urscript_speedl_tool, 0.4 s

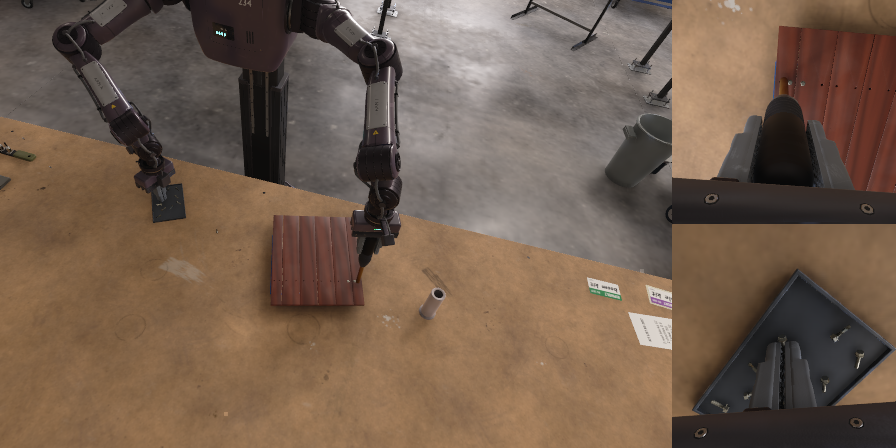R -427 1023 896, 0 100 0, 51 0 86, 2. L 187 844 621, 0 100 -2, -100 0 -6, 33. Base. Camera 1038, 10 77 63, 99 -12 0

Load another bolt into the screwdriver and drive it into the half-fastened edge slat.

speedl(in_tool([0.000, 0.000, 0.000, 0.00, 0.00, 0.00]), a=5) # right
rq_move(255) # right
speedl(in_tool([-0.001, -0.001, 0.001, 0.00, 0.00, 0.00]), a=5) # left
rq_move(254) # left
set_base([0.000, 0.000, 0.000])
